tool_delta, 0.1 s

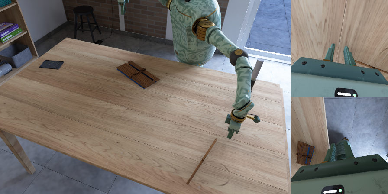R -166 681 1686, -1 100 0, 14 0 99, 27. L 441 910 706, -1 100 0, -44 0 -90, 29. Base. Camera 948, 0 68 73, 100 -1 0

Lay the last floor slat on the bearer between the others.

R500500501500500500500 L501500500500501551500 B500500500
